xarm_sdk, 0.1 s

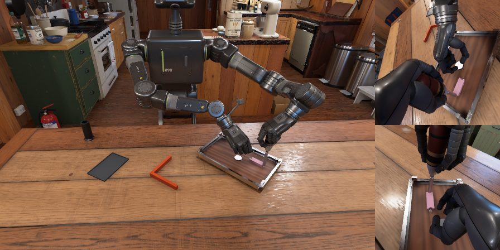R 476 288 59, -15 39 -91, 93 37 0, 4, tips 18 33 106, 18 61 107, 7 44 74, -10 40 66, -21 39 60. L 530 357 138, -4 5 -100, -16 99 5, 26, tips 16 -27 124, 24 -66 125, 6 -69 124, -10 -43 56, -22 -42 51. Base. Camera 1194 1 658, -84 5 -54, 5 100 0
right.set_servo_cartesian([476.1, 287.5, 59.3, 179.9, -25.0, 111.5])
right.set_gripper_position(39)
right.move_thumb(17.6, 32.8, 106.2)
right.move_index(18.3, 60.6, 107.4)
right.move_middle(6.6, 43.9, 73.9)
right.move_ring(-9.9, 40.4, 65.7)
right.move_little(-21.2, 39.2, 59.7)
left.set_servo_cartesian([530.4, 356.8, 137.6, 177.0, -1.7, -170.9])
left.set_gripper_position(229)
left.move_thumb(15.9, -26.6, 124.0)
left.move_index(24.3, -66.1, 125.4)
left.move_middle(6.5, -68.9, 124.4)
left.move_ring(-9.8, -43.0, 55.8)
left.move_little(-22.0, -41.6, 50.8)
base.move(0.0, 0.0, 0.0)

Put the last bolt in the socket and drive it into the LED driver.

right.set_servo_cartesian([476.3, 287.7, 59.0, 179.9, -25.0, 111.4])
right.set_gripper_position(40)
right.move_thumb(17.7, 32.6, 106.2)
right.move_index(18.3, 60.7, 107.4)
right.move_middle(6.6, 43.9, 74.0)
right.move_ring(-9.9, 40.4, 65.8)
right.move_little(-20.9, 39.3, 58.9)
left.set_servo_cartesian([530.6, 357.5, 132.6, 176.9, -1.9, -170.9])
left.set_gripper_position(100)
left.move_thumb(17.9, -57.5, 112.0)
left.move_index(22.4, -54.2, 122.3)
left.move_middle(6.0, -54.9, 118.8)
left.move_ring(-9.9, -43.2, 56.3)
left.move_little(-21.6, -41.5, 51.3)
base.move(-0.1, 0.0, 0.0)
